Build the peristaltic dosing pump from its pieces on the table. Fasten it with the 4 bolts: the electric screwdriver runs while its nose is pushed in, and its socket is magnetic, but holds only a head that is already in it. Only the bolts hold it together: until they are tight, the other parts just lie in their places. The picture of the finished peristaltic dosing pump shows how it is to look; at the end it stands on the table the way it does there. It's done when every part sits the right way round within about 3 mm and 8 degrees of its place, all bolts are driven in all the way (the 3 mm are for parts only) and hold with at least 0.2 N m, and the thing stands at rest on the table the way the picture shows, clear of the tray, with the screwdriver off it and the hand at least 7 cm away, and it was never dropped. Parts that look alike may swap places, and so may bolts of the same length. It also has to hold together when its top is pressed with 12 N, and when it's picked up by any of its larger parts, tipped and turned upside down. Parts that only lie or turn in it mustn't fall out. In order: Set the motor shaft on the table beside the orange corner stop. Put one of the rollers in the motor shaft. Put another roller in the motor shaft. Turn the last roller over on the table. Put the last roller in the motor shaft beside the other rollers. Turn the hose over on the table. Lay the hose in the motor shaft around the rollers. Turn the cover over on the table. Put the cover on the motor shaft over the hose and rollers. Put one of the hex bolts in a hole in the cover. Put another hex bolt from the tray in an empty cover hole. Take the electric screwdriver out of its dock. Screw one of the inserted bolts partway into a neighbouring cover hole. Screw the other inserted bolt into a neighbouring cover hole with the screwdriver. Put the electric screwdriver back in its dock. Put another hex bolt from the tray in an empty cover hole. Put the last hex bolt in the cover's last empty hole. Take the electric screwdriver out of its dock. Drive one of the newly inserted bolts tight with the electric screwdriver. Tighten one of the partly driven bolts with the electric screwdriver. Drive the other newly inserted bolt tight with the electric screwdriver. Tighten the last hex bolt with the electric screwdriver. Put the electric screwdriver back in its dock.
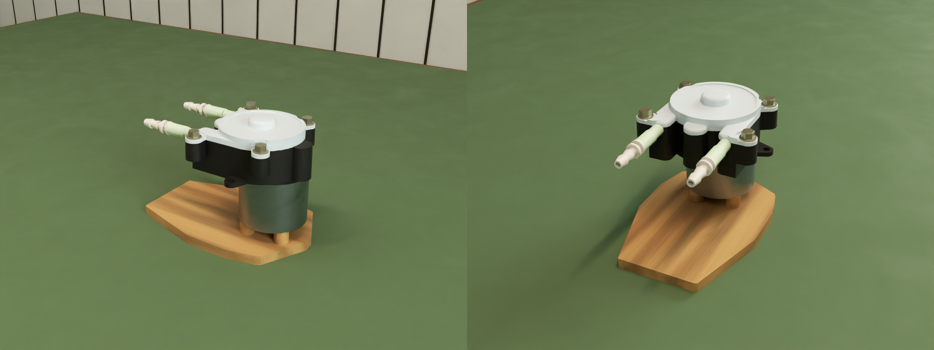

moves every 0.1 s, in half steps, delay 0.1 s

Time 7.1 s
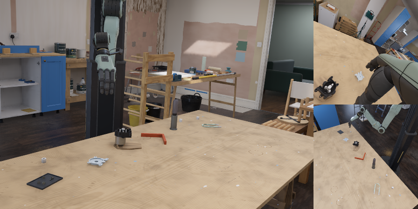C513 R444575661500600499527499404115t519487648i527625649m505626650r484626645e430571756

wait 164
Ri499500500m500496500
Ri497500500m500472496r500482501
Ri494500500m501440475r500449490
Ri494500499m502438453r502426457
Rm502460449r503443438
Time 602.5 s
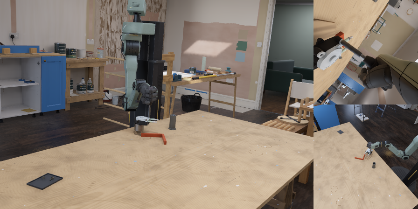C513 R488598724468506406595502468000t544575624i527547579m507547579r487544572e460638855

hold
R500500500m500509493
hold
hold
hold
Rr499509494
Rm501509493
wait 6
Rm500508493
R500504500
R500510500
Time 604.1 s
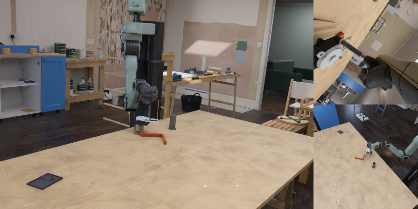C513 R488598724468506406595502468000t544575624i527547579m507547579r487544572e460638855

R500508500
R500500500
R500496500m499508493
hold
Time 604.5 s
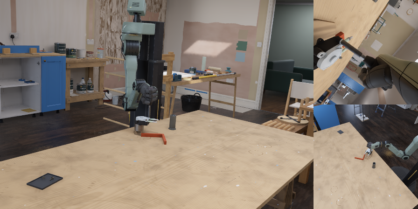C513 R488598724468506406595502468000t544575624i527547579m507547579r487544572e459638855

hold
hold
hold
Rr499508493
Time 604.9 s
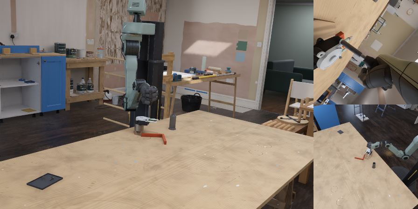C513 R488598724468506406595502468000t544575624i527547579m507547579r487544572e459638855

hold
Rm500508493
hold
hold
hold
Rm501508493
Ri502508490
Rr500509493
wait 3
Ri501508490
hold
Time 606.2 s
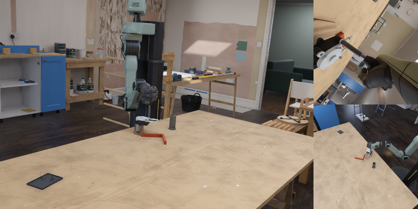C513 R488598724468506406595502468000t544575623i527547579m507547579r487544572e460638855

Rm499509493
Ri500509490
hold
hold
Rr499509494
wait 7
Rm501508493
hold
R500494500r499508493
R501484503i501508489
R501474503
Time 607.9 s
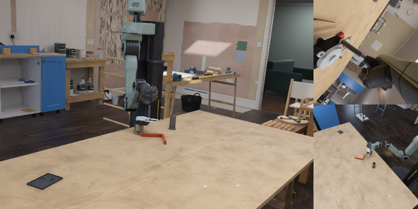C513 R488598724468506406595502468000t544575623i527547579m507547579r487544572e460638855

R500472504
R499480502
hold
Rm500508493
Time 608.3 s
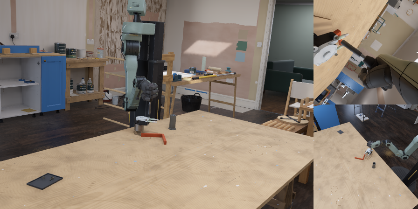C513 R488593725468505405595502468000t544575624i527547579m507547579r487544572e460637853

hold
hold
Rm499509493
hold
hold
hold
hold
Ri502509490
hold
hold
Rm500509493
hold
Ri501509490
hold
hold
hold
hold
hold
Rm501509493
hold
Ri500509490
hold
hold
hold
Rm500509493
hold
hold
hold
Ri501509490m499508493
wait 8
R505490504503498499500i502508490
R512478507503494499500m500509493r500509494
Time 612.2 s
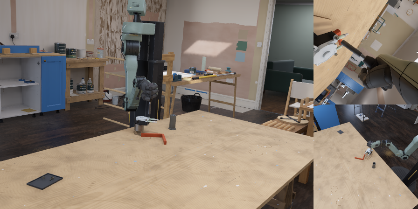C513 R488593725468505405595502468000t544575623i526547579m507547579r487544572e460637852

R529474515500486500500
R547480522500476500500
R560484529501468498500
R565484531501464498500
